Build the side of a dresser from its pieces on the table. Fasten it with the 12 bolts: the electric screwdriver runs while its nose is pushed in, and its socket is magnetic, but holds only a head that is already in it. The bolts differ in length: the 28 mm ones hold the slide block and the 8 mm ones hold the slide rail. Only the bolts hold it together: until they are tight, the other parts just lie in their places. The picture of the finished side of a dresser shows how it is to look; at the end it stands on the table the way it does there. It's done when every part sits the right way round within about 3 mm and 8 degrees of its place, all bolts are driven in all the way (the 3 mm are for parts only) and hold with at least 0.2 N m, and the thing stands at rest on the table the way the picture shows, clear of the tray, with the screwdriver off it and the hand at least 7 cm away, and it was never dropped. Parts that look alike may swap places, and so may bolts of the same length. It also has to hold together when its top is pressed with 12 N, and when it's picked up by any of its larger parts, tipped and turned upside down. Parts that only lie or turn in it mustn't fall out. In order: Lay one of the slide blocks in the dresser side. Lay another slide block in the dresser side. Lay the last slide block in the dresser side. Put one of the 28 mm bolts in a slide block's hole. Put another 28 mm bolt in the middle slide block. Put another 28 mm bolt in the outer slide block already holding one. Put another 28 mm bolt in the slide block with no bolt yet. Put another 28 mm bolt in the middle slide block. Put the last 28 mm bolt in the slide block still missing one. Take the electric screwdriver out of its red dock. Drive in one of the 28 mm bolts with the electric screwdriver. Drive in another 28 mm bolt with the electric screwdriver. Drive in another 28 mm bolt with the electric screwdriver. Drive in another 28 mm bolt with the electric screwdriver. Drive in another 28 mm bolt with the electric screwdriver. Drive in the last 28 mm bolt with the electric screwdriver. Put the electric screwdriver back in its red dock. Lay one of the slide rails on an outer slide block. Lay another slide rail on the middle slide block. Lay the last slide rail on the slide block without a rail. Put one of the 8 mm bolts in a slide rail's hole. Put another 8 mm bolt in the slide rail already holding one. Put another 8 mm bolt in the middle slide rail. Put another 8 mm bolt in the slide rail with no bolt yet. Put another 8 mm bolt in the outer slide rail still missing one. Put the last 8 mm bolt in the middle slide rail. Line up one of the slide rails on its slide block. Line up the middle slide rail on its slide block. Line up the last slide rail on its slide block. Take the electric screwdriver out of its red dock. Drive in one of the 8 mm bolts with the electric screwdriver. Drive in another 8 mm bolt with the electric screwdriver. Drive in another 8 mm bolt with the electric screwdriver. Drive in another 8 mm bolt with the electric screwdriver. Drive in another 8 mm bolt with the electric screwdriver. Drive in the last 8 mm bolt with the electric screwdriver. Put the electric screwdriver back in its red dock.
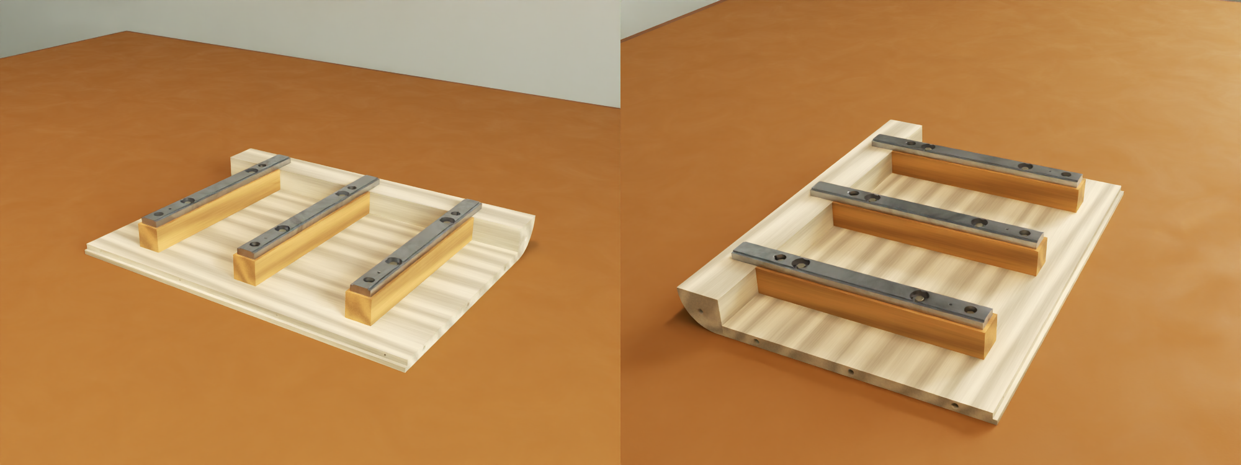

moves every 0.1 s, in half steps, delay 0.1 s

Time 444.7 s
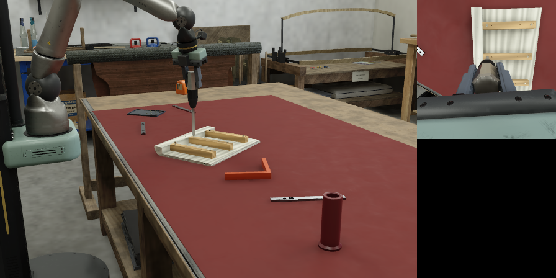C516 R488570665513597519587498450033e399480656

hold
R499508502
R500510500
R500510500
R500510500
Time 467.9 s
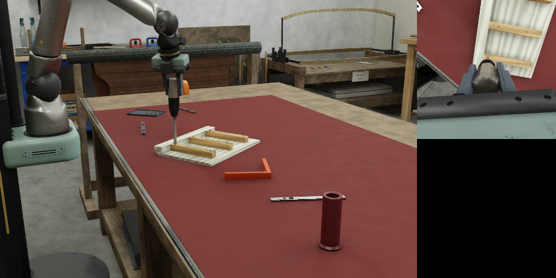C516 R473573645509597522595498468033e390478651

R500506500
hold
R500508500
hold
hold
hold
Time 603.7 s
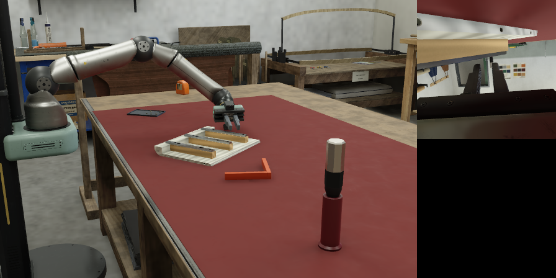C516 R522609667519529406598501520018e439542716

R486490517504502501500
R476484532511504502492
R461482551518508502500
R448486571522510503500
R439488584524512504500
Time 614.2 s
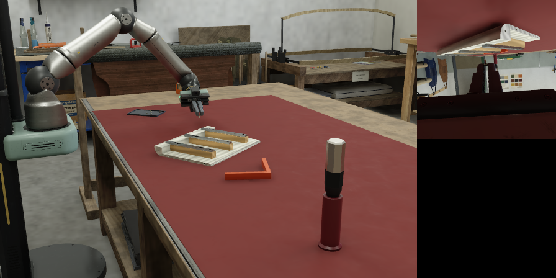C516 R494604695527536411595501530006e421519729

R544514433475478491500
R537520445481482492500
R524520463488488492500
R514518478493494496500
R506514492
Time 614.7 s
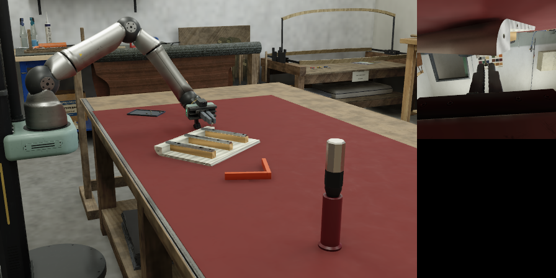C516 R504608680543517411590502544006e425528730

R501508496
hold
hold
hold
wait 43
R500502500499498497500
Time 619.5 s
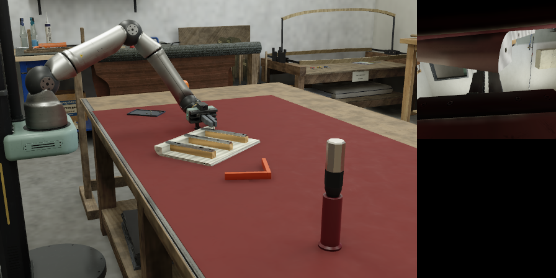C516 R504610679543516411590502544006e426528730

R502502501501498496500
R502504501502500497500
R500506500503500495500
R500508500
R500506500501500498500
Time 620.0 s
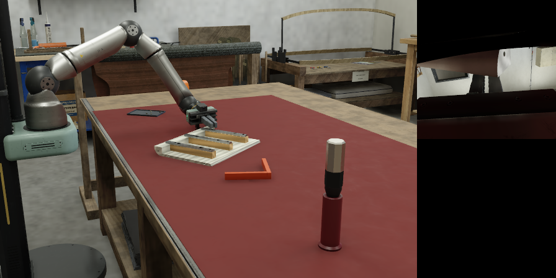C516 R504611679545516412589498545006e426529731

R500504500
R500504500
hold
hold
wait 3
R500500500500500500514
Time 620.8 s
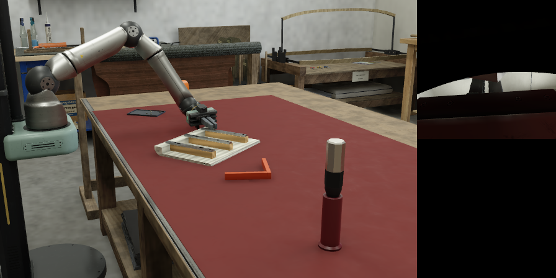C516 R504612679545516412589497545006e426530731

R500500500500500500506
R500500500500500500504
R500498500
R500494500
R500490500
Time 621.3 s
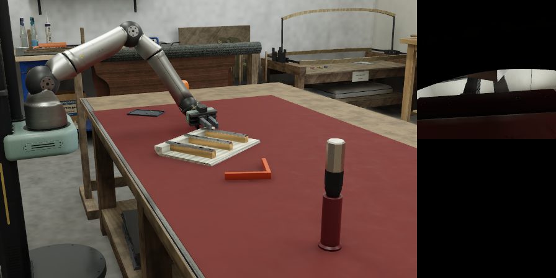C516 R504611679545516412589497545018e426530731

R500490500
R500492500
hold
hold
hold
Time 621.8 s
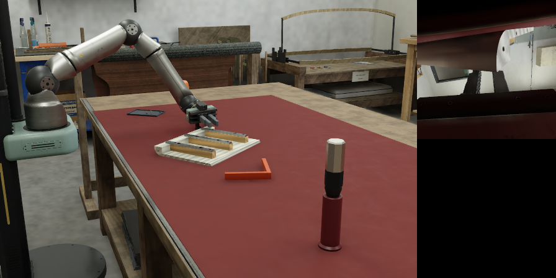C516 R504610679545516412589497545018e425528731

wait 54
R499500502
R498496503
R494492508503502502500
R487488520507504504500
R476484537513508506494
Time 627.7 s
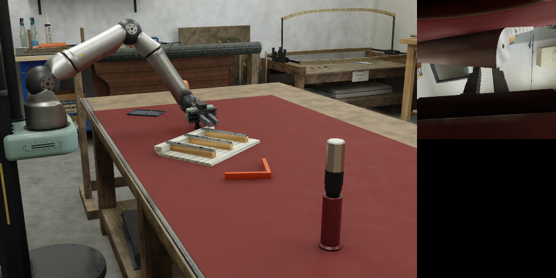C516 R503609681544518412590498544018e424526731

R462482557519512508500
R452486572525516509500e477456487
R446492584528518512500
R444494588531520511500
R442498591532520509500
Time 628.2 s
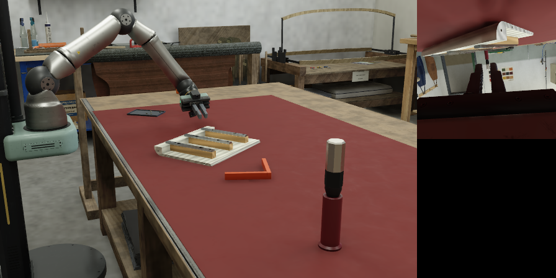C516 R491605700530540413595497531012e418515728

R440500590532520509500
R440502590533520508500
R441504588533520508500
R441506588533520505500
R442508591534520503500
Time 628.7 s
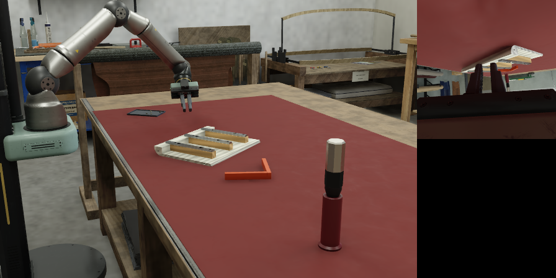C516 R475605725511566426599498513012e413509728

R442506591534520503500
R443508589532520502500
R444508588533522501500
R441510588534522499500
R442512587533520498500
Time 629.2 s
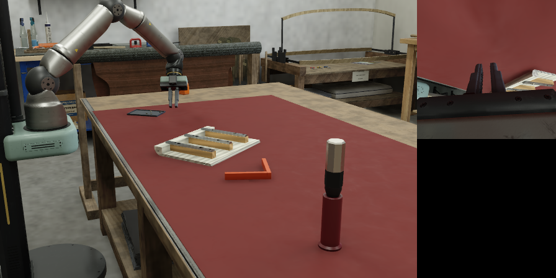C516 R460606750499586449600497493012e409505727

R442512587534520496500
R443514589534520496500
R443516589532520495500
R443518589532520492500
R445522583530518491500
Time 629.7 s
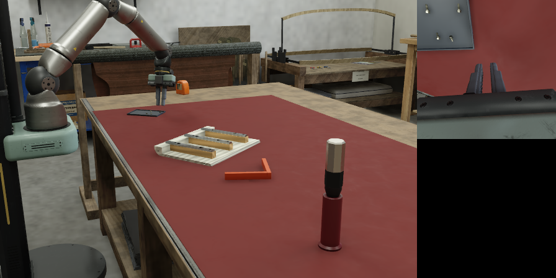C516 R444610775496598478596498474012e403501728

R448526578528516490500
R458528563524514492500
R470526545518510495500
R482522527511506498500
R492514512
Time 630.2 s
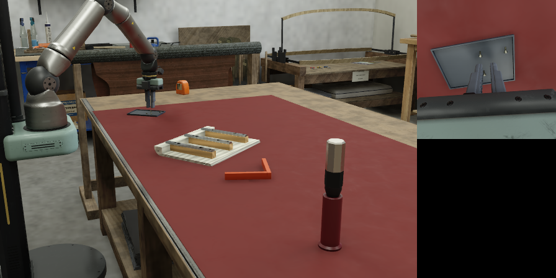C516 R433617793502600499592498461012e399500731

hold
R500502500
hold
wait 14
R500504500
R500508500
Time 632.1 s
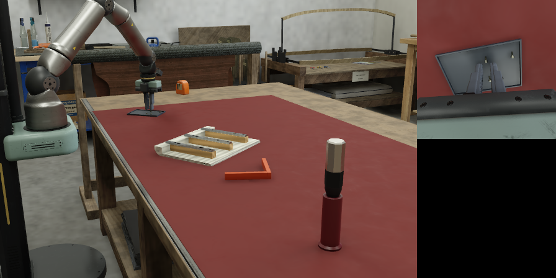C516 R433618793502600501592498461012e399501732

R500512500
R500514500
R498512499
R498506499
R500502500
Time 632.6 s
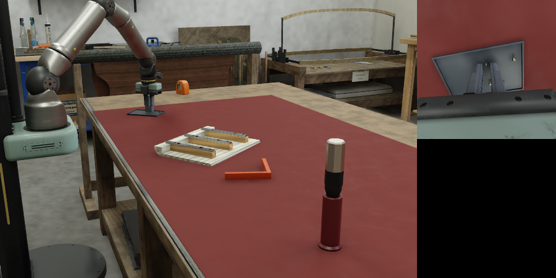C516 R432621793502600501592498461012e400502733

hold
hold
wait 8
R500500500500502500488
hold
hold
